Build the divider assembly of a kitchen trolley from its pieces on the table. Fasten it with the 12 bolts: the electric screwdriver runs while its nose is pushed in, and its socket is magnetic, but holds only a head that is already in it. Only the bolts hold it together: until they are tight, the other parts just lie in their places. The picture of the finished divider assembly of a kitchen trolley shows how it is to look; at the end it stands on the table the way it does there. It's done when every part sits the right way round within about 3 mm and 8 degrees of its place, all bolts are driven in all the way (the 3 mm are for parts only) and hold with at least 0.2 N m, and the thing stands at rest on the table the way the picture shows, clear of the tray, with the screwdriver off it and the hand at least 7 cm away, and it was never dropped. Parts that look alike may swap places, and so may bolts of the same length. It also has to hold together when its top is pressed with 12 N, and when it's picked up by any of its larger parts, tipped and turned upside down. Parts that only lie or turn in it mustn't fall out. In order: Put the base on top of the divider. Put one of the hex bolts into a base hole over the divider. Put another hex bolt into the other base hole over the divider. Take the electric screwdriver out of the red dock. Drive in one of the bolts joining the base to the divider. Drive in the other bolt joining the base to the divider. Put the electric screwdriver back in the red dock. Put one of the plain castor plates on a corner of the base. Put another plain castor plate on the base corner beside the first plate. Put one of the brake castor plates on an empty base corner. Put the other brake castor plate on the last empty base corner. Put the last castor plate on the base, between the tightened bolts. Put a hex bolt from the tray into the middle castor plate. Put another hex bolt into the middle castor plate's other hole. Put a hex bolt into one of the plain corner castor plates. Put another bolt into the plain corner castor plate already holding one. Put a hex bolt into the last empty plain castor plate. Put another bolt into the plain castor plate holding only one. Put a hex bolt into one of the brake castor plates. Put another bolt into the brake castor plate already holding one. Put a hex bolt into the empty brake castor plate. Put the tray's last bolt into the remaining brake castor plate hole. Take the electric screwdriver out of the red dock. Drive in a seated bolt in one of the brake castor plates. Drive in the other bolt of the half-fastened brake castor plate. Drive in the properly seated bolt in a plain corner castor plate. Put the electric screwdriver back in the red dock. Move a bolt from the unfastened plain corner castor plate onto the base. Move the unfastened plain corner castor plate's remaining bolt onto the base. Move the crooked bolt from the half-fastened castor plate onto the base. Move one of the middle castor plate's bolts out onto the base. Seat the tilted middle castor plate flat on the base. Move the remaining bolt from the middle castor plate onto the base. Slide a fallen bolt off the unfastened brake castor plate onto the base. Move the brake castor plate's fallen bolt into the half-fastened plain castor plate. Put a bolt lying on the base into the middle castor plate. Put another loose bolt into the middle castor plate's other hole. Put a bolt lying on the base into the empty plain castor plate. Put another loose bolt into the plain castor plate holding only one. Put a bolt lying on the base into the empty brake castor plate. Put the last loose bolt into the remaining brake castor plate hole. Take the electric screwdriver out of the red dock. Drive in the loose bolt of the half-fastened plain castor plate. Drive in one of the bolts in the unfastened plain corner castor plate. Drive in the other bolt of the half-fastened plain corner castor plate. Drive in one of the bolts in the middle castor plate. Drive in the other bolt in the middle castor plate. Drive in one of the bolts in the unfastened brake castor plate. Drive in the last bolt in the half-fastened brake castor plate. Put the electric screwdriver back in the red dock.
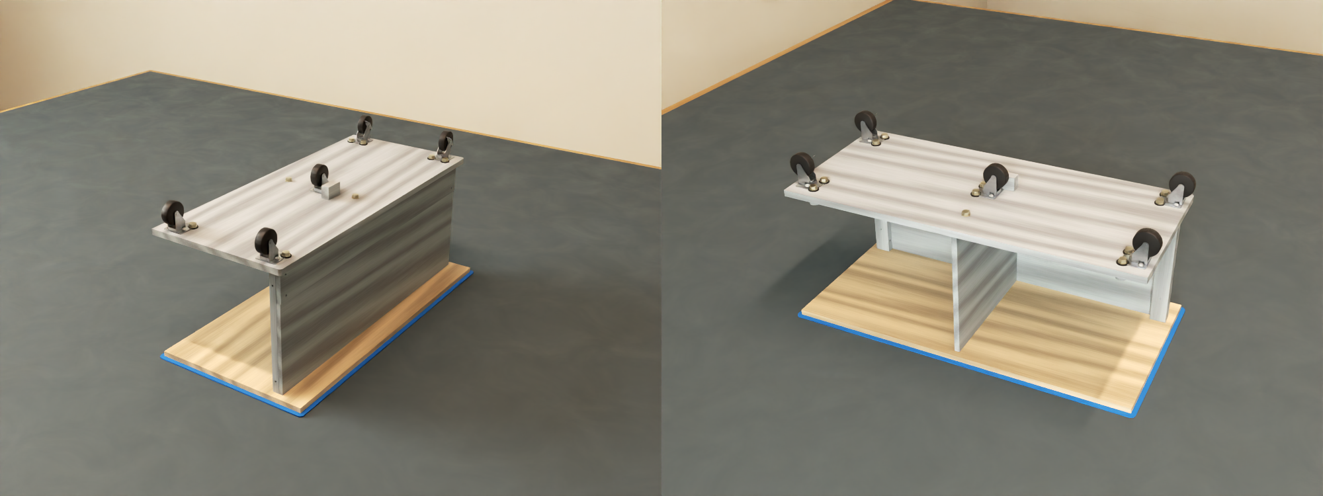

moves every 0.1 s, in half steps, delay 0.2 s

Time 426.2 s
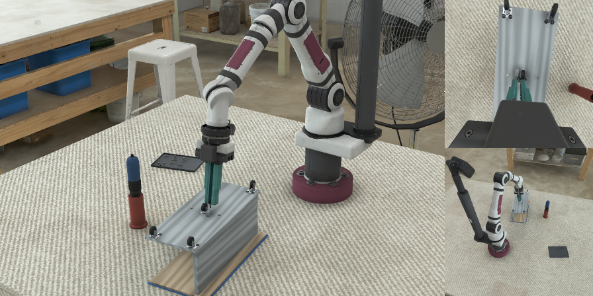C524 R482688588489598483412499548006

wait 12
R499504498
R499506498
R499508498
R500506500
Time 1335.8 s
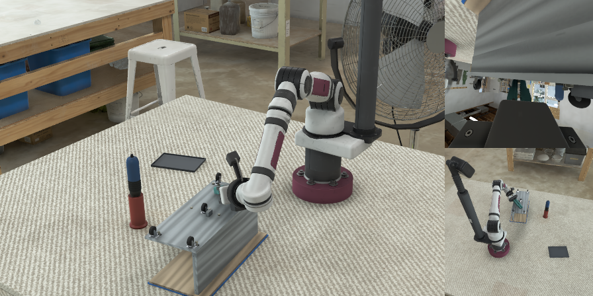C524 R487691610467539586407500464005

R502474503497506506500
R504476507490514515500
R506482510486522524500
R510490513483530535500
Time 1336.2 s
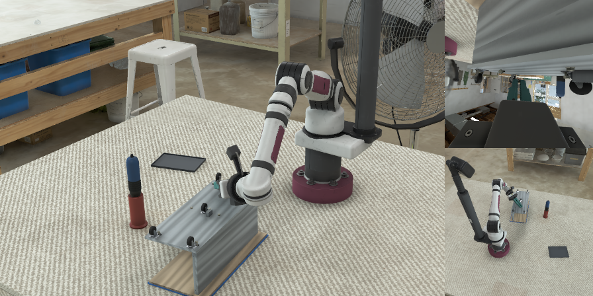C524 R487687611468540586406497466005

R512496514480538542500
R512500514478542545500
R514502513476544546500
R515502510478546545500
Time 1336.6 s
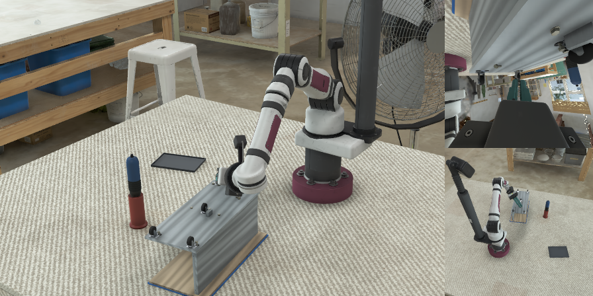C524 R489684613476544586405472488005

R514502508478548545500
R512502505480548546500
R513500502482548545500
R513500502482548545500
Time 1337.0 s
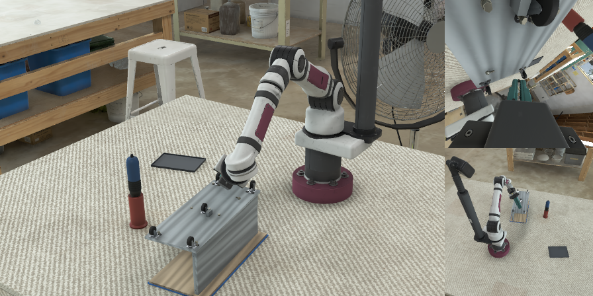C524 R491685616488553584422443525005

R513498499484550544500
R512498497485552541500
R511498496485554541500
R511498496486554540500
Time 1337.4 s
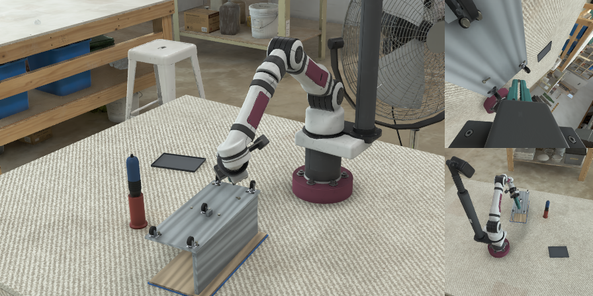C524 R494685616498562578458428556005

R510498494488554539500
R510498494490556538500
R509496492491556537500
R507496492490558536500
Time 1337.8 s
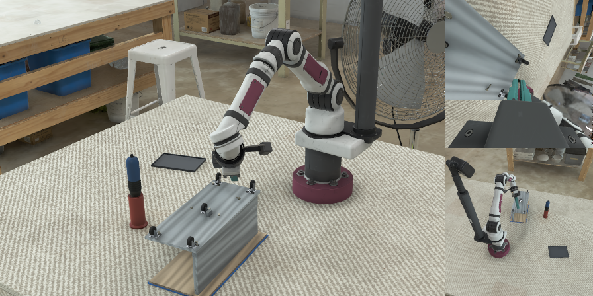C524 R497684615507571570506430571005

R505498493492558535500
R504498491491558533500
R505498488491560533500
R503498489490560531500
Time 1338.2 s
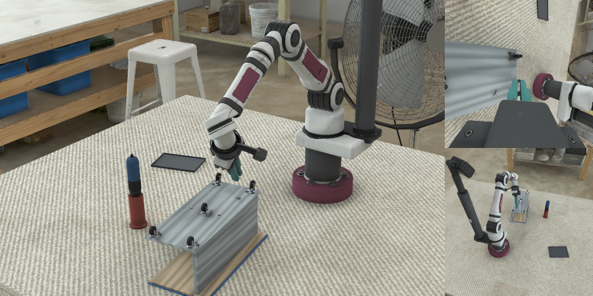C524 R498683614515579560552442563005

R502498487492560530500
R502496487491562528500
R502496487493562527500
R501496490494562526500
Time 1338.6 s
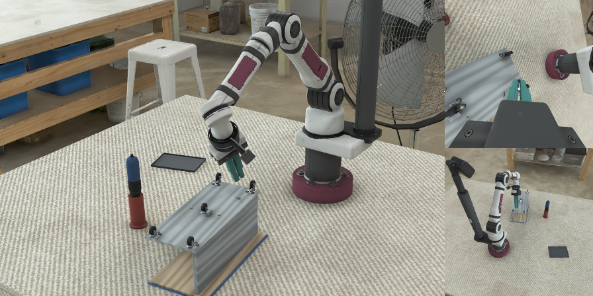C524 R499683612519587546586462535005

R502496492493564525500
R505496493495564524500
R507494492497564523500
R509496495498564520500
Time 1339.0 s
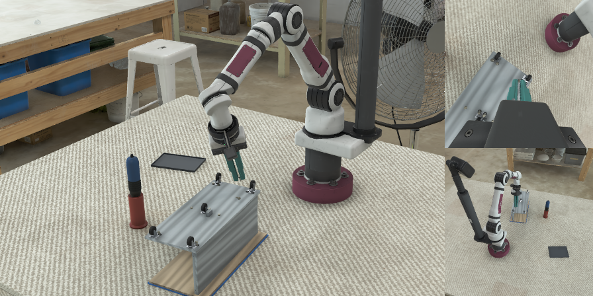C524 R500682609520593532598481493005

R508500498497560515500
R507508500498548513500
R508516502499536510500
R507524505499522505500
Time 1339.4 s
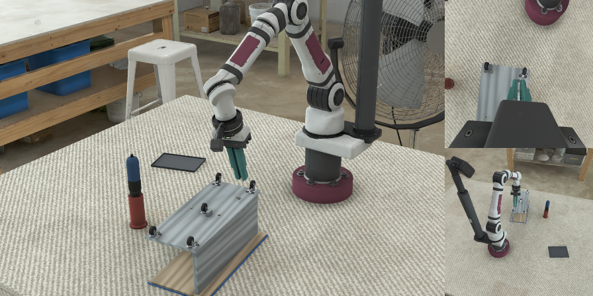C524 R502682608518596520587494450005

R506526506499510503500
R505520504
R504512502
R503506501
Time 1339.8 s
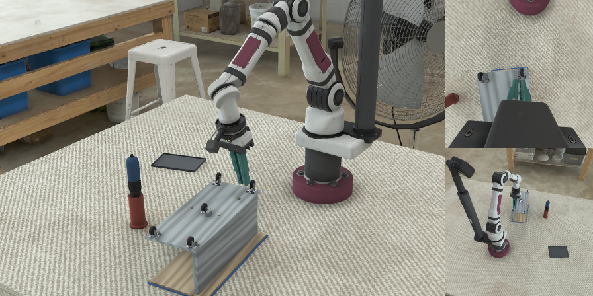C524 R503686609517597516576497435005

R500502500
hold
hold
hold
hold
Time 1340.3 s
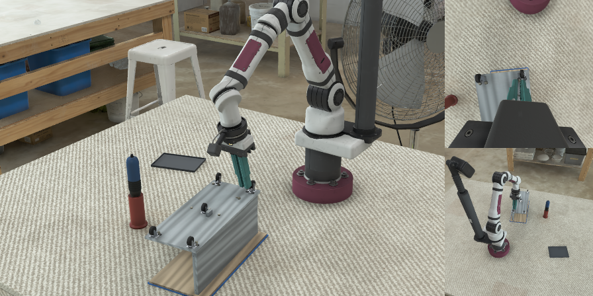C524 R504688609517597516576498435005

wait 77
R500502500
R503504501
R503506501
R503506501499502498500
R500506500
R500506500
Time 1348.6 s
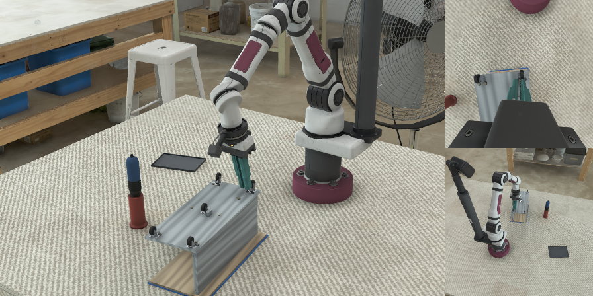C524 R504689609517597516576498435005

R500504500
hold
hold
hold
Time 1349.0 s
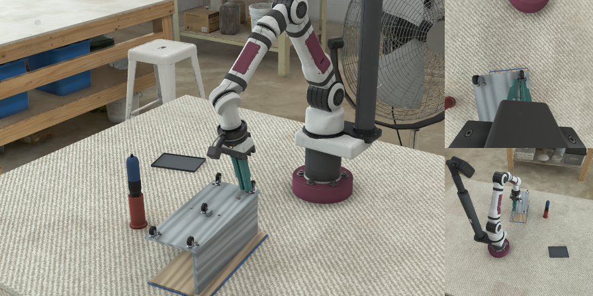C524 R504690609518597516576497435005

hold
hold
hold
hold
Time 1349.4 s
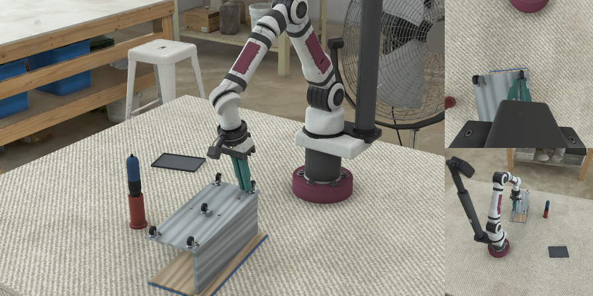C524 R504690609518597516576497435005

R500502500
R498502501
R498502501
R498504501
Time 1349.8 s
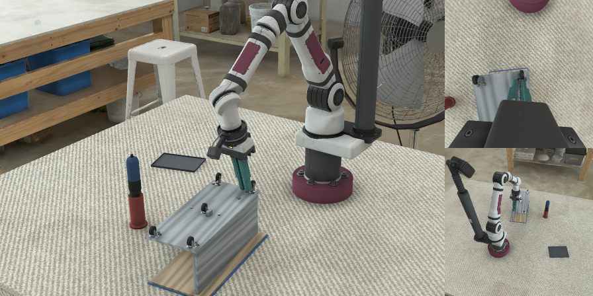C524 R504690609518597516576497435005

hold
R500504500
hold
R500504500
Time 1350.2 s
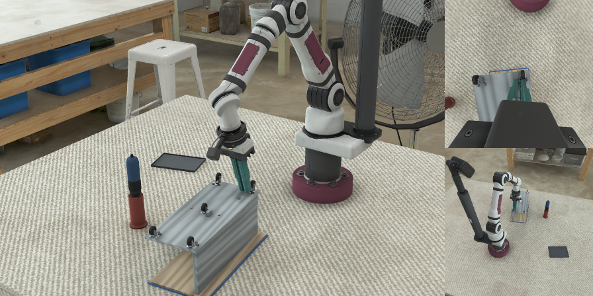C524 R504691609518597516576497435005

hold
hold
R500504500501500502500
hold
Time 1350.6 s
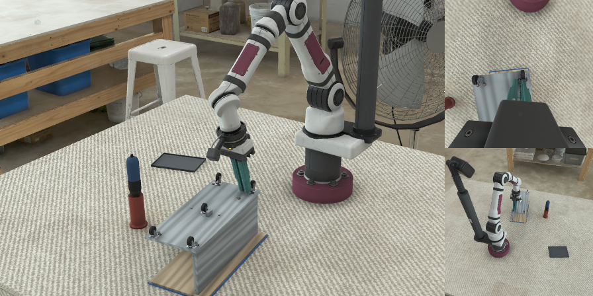C524 R504691609518597516576497435005

hold
hold
hold
hold
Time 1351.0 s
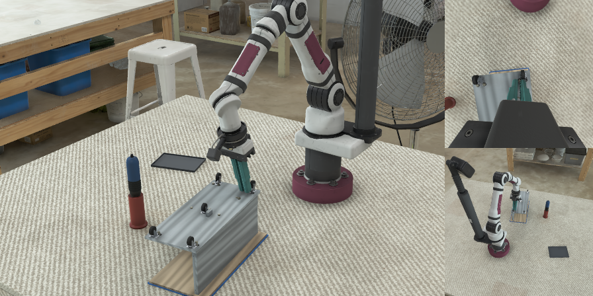C524 R504691609517597517576498435005

hold
hold
R502504499
R502502499500504500500
R502502499500508500500
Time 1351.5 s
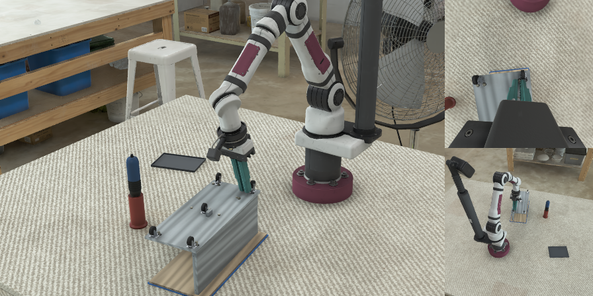C524 R504691609517597517576498435005

R502502499500512500500
R500502500500516500500
R500502500499518498500
R500502500499520498500
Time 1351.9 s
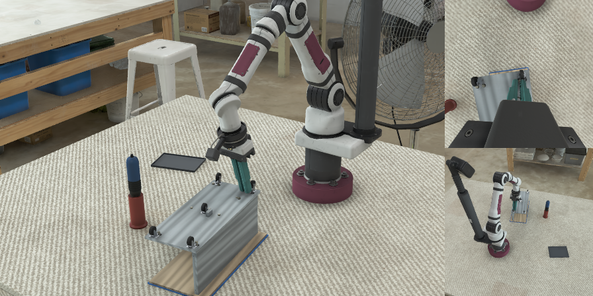C524 R504691609518597516572498431005

R500502500500520500500
R500502500501518502500
hold
R502502499500504500500
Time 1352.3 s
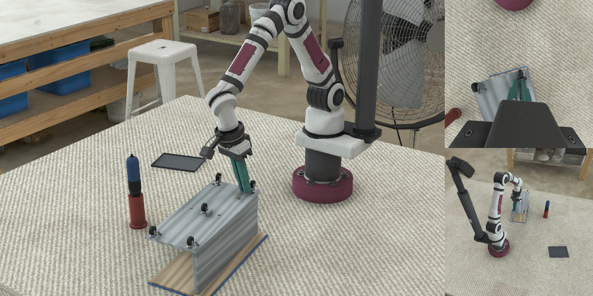C524 R504691609521597513562497421005

hold
hold
hold
hold
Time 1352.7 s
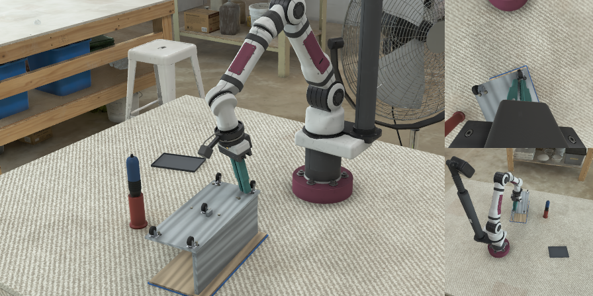C524 R504691609521597512558498418005

hold
hold
hold
hold
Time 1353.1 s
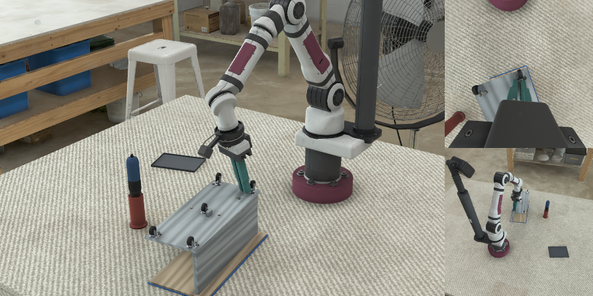C524 R504691609521597512558498418005

hold
hold
hold
hold
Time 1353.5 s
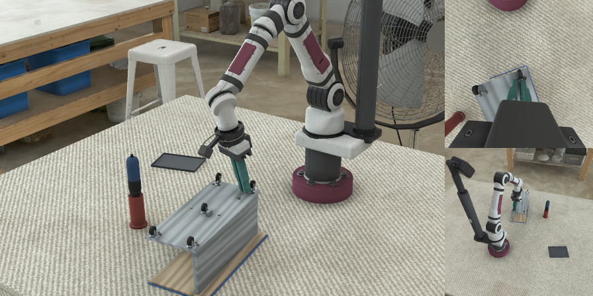C524 R504691609521597512558498418005

hold
hold
hold
hold
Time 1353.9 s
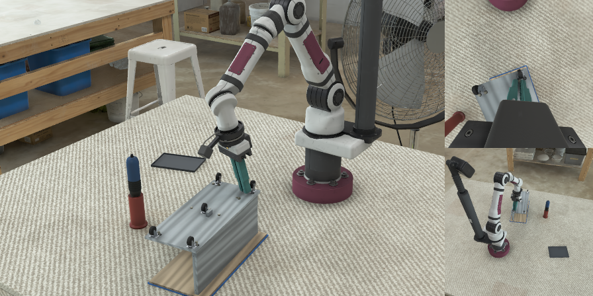C524 R504691609521597512558498418005

hold
hold
hold
hold
hold
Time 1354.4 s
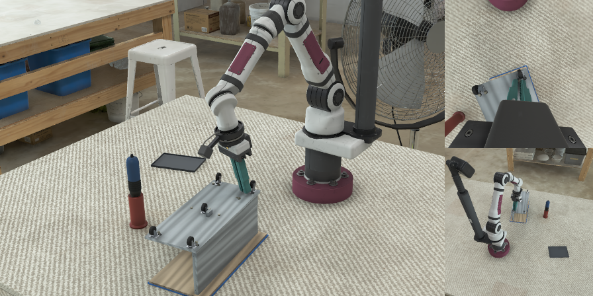C524 R504691609521597512558498418005

hold
hold
hold
hold
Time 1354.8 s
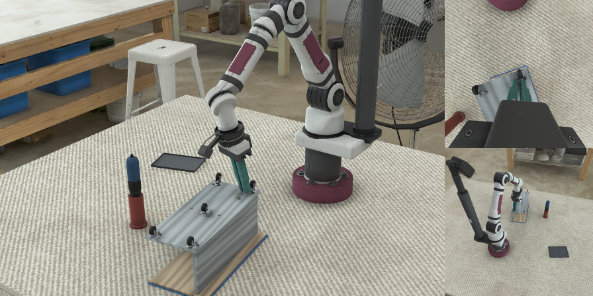C524 R504691609521597512558498418005

hold
hold
hold
hold
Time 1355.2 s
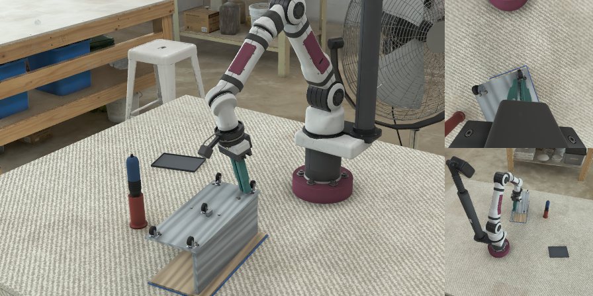C524 R504691609521597512558498418005

hold
hold
hold
hold
hold
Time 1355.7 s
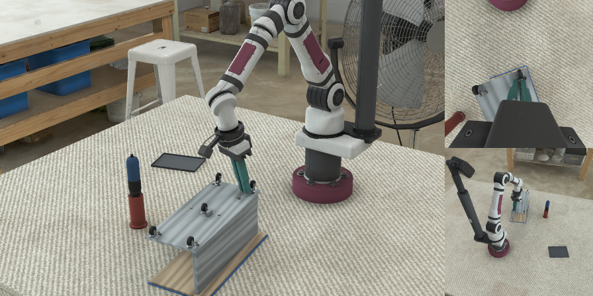C524 R504691609521597512558498418005

hold
hold
hold
R500502500500500500514
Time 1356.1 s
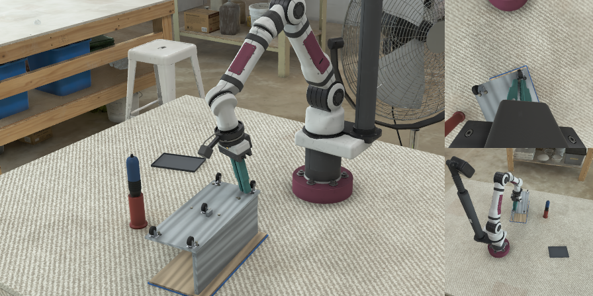C524 R504691609521597512558498418005

R500502500499500498505
hold
R502500499500500500494
hold
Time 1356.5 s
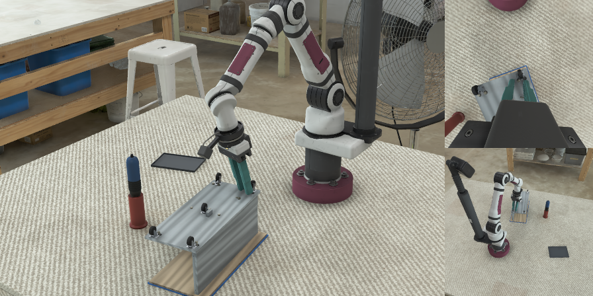C524 R504692609521597512558497418013

R500496500
R498492501
R497484499500500500497
R494476497500498500507
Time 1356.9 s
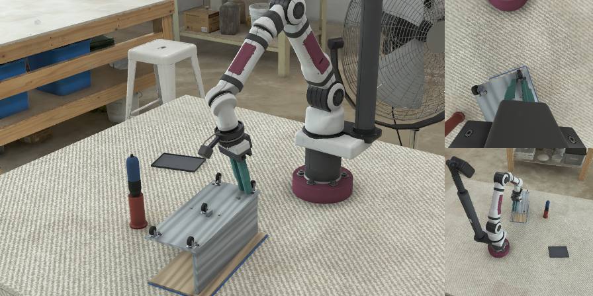C524 R504691609521597512558498418013

R492468498500494496500
R493464500498488489500
R495468503498478480500
R497476506496468472500
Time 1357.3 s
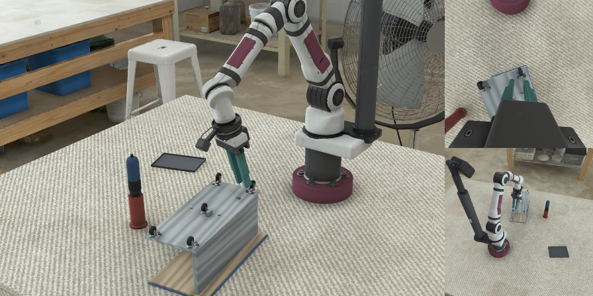C524 R503685609523597512560496420020

R499484510494458466500
R502490515495448464500
R504494519497444463500
R506496522500442463500
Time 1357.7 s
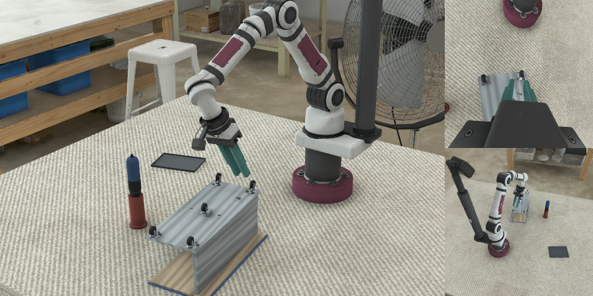C524 R502680610538591518576480438020

R504498523503440466500
R502500524507438468500
R500502521511438471500
R498502517514438471500
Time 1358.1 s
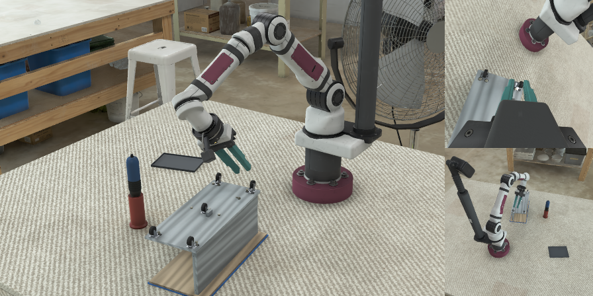C524 R503679615548579538588459474020

R495502512517438474500
R491504508522438478500
R489504502521438481500
R486502496518438483500
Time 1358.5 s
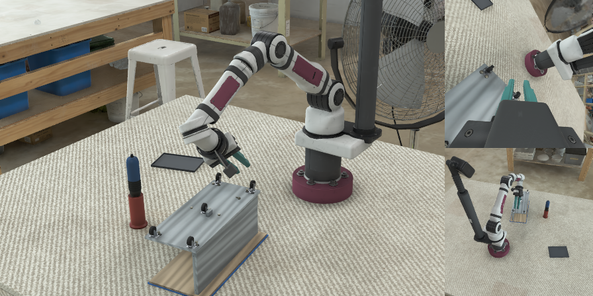C524 R502679619538564566582443508020

R483500491509436483500
R481500488501438481500
R480504486490440475500
R484506484481444472500
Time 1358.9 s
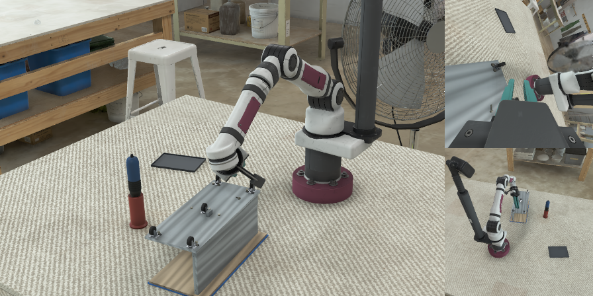C524 R498680617510553584564432536020

R491508480476448466500
R496510477474450462500
R499510478476448463500
R499506478481446463500
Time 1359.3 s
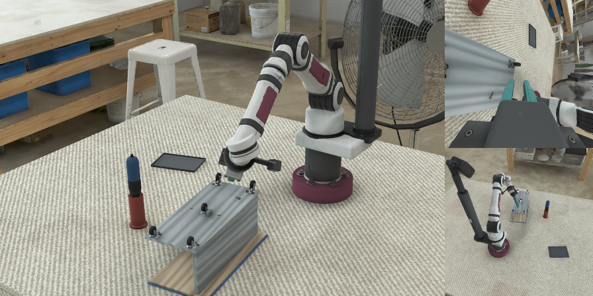C524 R495681613490564576527428564020

R499502478486444464500
R500500479492444466500
R501500481500442468500
R502500483507440468500
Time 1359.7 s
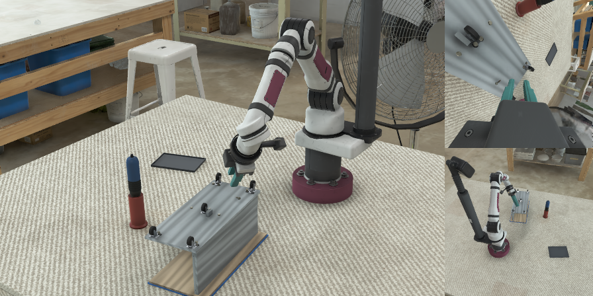C524 R495683608481576562479435573020

R500498484512440468500
R499498487515442470500
R498498489521444472500
R497500490526444473500
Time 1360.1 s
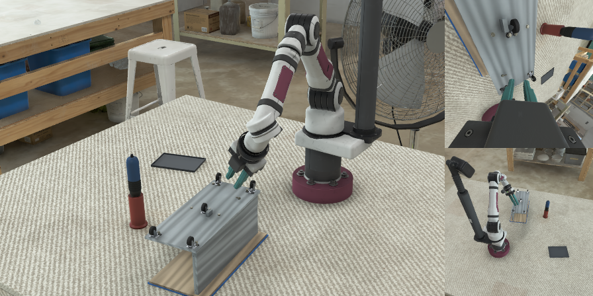C524 R495683605473578557436441550020

R499500491532446472500
R499500491536448475500
R502502492541450474500
R503504494543454475500
